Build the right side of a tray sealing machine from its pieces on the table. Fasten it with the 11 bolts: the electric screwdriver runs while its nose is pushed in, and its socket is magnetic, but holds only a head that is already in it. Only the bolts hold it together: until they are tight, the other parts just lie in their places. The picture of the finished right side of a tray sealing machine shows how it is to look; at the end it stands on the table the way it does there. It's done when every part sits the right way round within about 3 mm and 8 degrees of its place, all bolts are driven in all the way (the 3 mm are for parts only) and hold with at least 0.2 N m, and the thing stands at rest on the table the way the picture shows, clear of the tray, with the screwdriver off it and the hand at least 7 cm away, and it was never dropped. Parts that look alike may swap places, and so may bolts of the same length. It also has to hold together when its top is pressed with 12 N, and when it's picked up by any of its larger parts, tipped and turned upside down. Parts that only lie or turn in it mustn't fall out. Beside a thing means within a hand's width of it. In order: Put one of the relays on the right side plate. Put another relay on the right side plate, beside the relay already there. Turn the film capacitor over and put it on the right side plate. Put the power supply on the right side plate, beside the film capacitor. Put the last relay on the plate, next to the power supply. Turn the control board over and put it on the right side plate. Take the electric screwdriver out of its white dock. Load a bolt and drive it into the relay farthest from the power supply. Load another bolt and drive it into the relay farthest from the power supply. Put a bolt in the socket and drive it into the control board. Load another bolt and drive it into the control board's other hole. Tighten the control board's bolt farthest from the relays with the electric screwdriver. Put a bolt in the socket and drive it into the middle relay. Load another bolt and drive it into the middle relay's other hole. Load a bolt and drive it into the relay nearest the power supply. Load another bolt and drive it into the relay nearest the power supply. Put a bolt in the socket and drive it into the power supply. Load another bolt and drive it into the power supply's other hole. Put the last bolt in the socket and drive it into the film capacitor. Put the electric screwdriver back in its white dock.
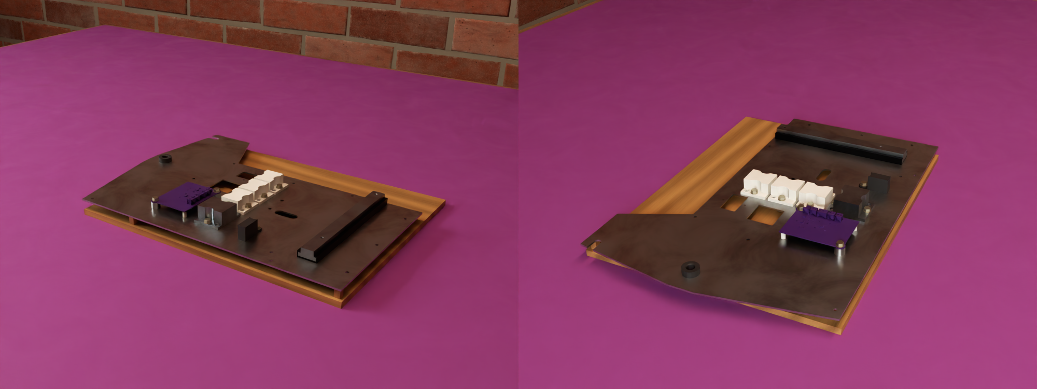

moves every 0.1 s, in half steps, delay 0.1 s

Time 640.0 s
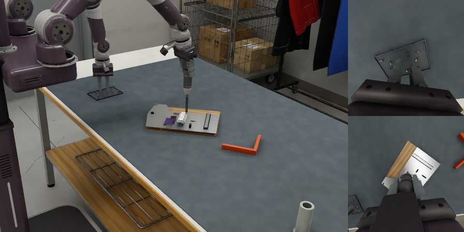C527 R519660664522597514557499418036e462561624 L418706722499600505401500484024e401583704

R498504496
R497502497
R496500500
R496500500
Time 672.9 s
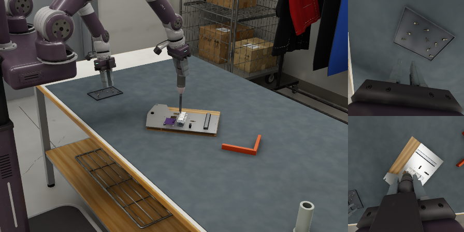C527 R512660665521597515560499420036e459556625 L425696712513597481563507577024e387584696

L481500520515558500500
L481500520513558500500
L481500520512558503500
L481502520512558503500
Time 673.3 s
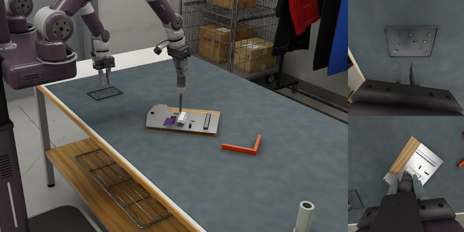C527 R512660665521597515560499420036e459556625 L421697717506599487591500542024e387584696

L481506522511554504500
L479522525508540503500
L478540528505524502500
L481538522503510501500
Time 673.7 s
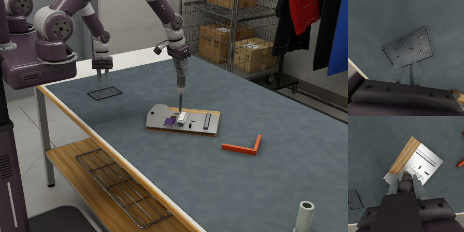C527 R512659665521597515560499420036e459556625 L417699723500600493600500504024e387586698

L486526513
L491512504
hold
hold
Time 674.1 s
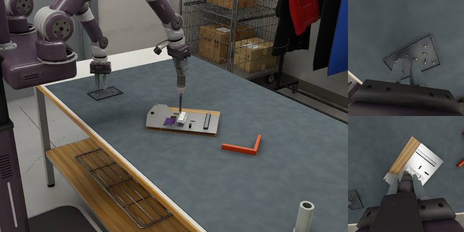C527 R512660665521597515560499420036e459556625 L415706726499600494600501499024e386592700

hold
hold
hold
hold
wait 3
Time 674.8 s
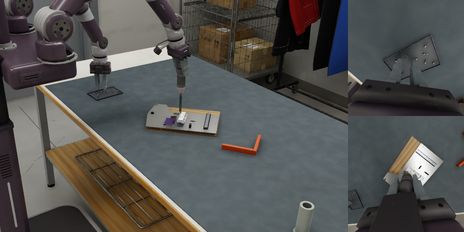C527 R512660665521597515560499420036e459556625 L415706726499600494600501500024e386592700

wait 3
R499498498
R499502498
R498506496
R498504496
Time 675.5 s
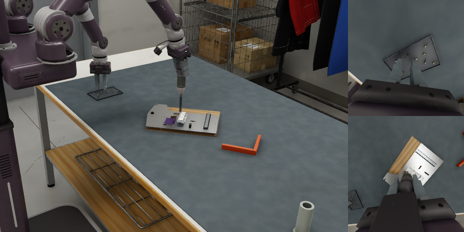C527 R512660665521597515560499420036e459557625 L415706726499600494600501500024e386592700

R497502497
R497500499
R497500499
hold
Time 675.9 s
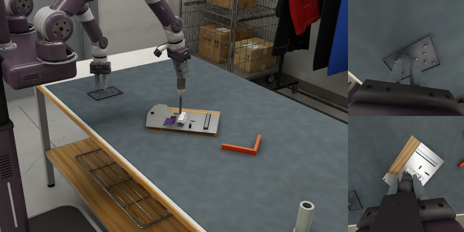C527 R512662664521597515560499420036e460558626 L415706726499600494600501500024e386592700

hold
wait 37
R497500499
R497506499
R497508497
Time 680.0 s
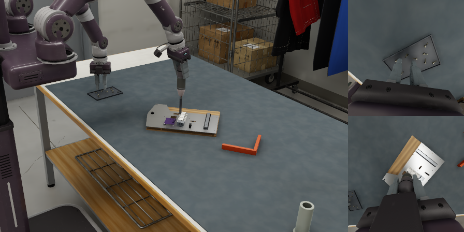C527 R512663665521597515560499420036e460559626 L415706726499600494600500500024e386592700

R497510497
R499508498
hold
R500506500
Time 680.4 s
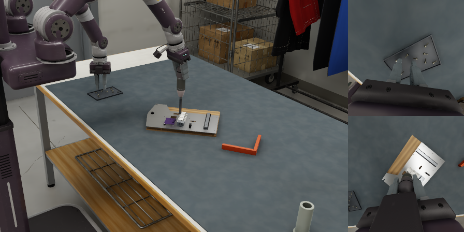C527 R512663665521597515560499420036e460559626 L414706726500600494600500500024e387592700

hold
R499506498
hold
R498508496
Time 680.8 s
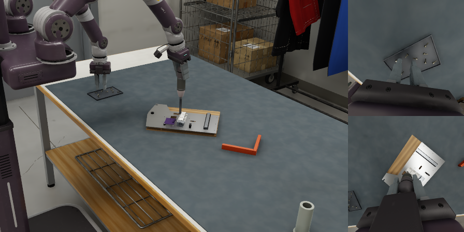C527 R512664665521597514560499420036e460560626 L414706726500600494600500500024e387592700

hold
R496506495
hold
R497506497
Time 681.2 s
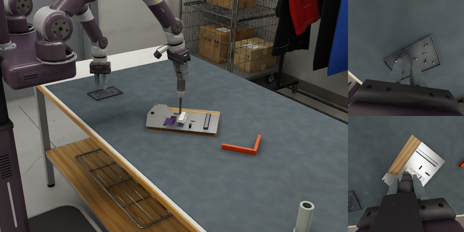C527 R512664664521597515560499420036e460560626 L414706726500600494600500500024e387592700

R497508497
R497508499
hold
hold
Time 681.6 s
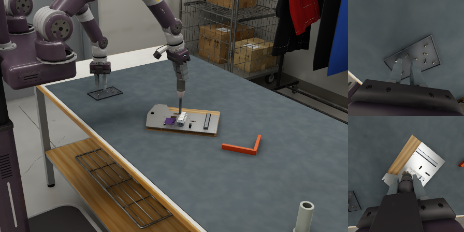C527 R512664664521597515560499420036e460560626 L414706726500600494600500500024e387592700

R499506498
hold
hold
hold
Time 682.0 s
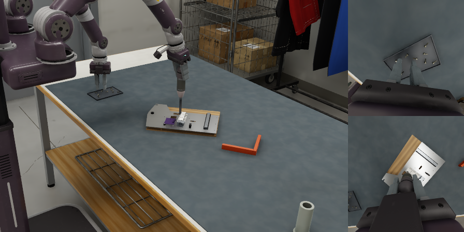C527 R512664665521597514560499420036e460560626 L414706726500600494600500500024e387592700

hold
hold
L499500498500500500487
R499508498 L500504500
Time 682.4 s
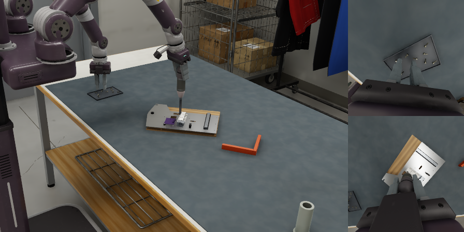C527 R512664665521597514560499420036e460560626 L414706726500600494600500500024e387592700

L499506503500496500500
L497508503500494500500
L496510502500496500500
L498508501500496500500
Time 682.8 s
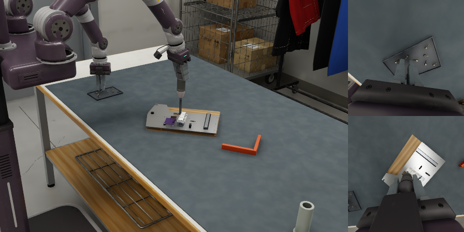C527 R512664665521597514560499420036e460560626 L414707726500600494600501502011e387593701

R497508497 L500508500500496500500
L500510500502498499503
L500510500
L497510499
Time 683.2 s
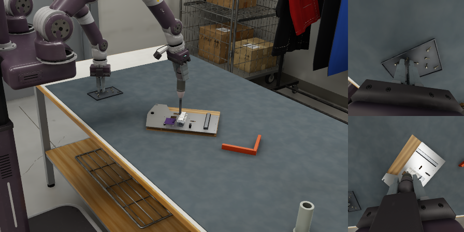C527 R512664665521597515560499420036e460560626 L414710727500600494600500504011e387595701

L497506499500500500495
R499508498 L499498498
hold
hold
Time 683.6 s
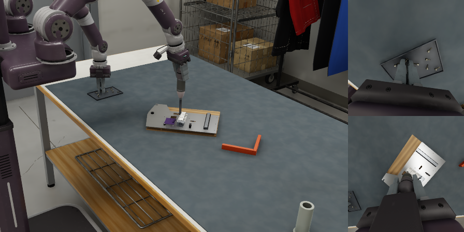C527 R512665664521597515560499420036e460560626 L414711727500600494600500504008e387596701

hold
hold
hold
L500498500500500500492
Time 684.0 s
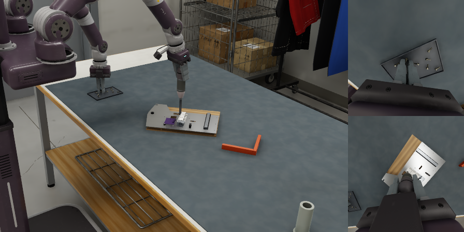C527 R512665665521597514560499420036e460560626 L414711727500600494600500504008e387596701

hold
hold
hold
hold
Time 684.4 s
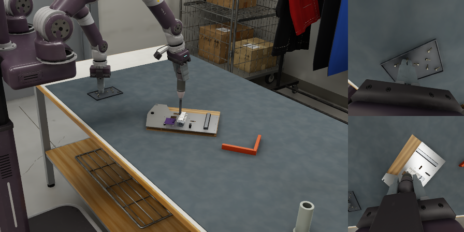C527 R512665665521597514560499420036e460560626 L414711727500600494600500504002e387596701

hold
R497508499
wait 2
R498508496
hold
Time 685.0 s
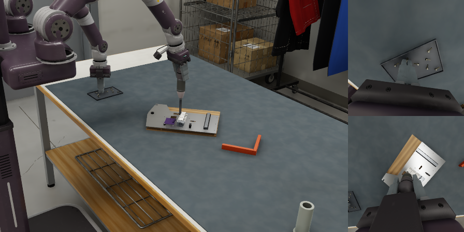C527 R512665665521597514560499420036e460560626 L414711727500600494600500504002e387596701

hold
hold
hold
hold
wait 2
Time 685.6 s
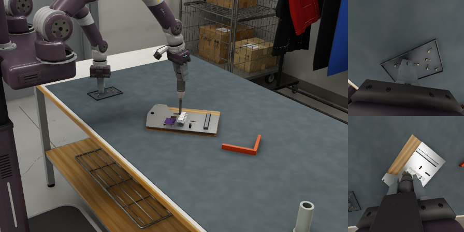C527 R512665665521597515560499420036e460560626 L414711727500600494600500504002e387596701

hold
hold
hold
hold
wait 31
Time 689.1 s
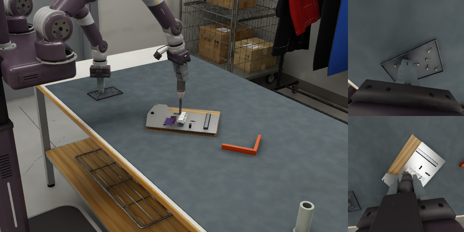C527 R512665665521597515560499420036e460560626 L414711727500600494600500504002e387596701

hold
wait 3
R497502499 L499490498
R497490499 L500474500
R497478497 L500454500
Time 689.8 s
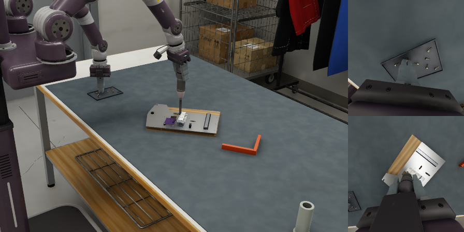C527 R512664665521597514560499420036e460560626 L414709727500600494600500504002e387595701

R497472497 L500434496500504500500
R497456497503500501500 L506438489503516501500
R491448495503500501500 L512466479507532501500
R473452490508496507500 L519490474512542497500e514482478
